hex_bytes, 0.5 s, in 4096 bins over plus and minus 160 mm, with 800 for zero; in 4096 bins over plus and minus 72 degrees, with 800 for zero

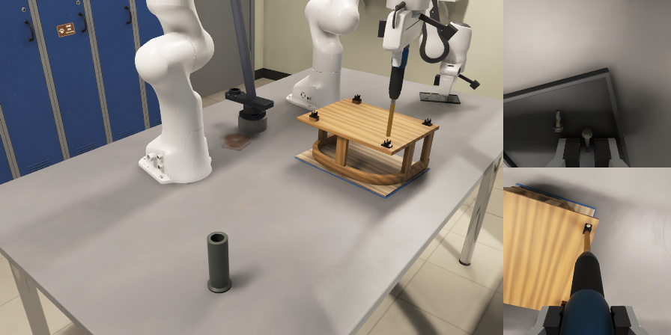R 336 266 1015, 1 100 -1, -50 0 -86, 34. L 771 604 1707, 0 100 0, -51 0 -86, 10. Camera 620, 0 47 88, 100 0 0

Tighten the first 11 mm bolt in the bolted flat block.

7AE7E78B6800800800FF2800800800800800800DE6
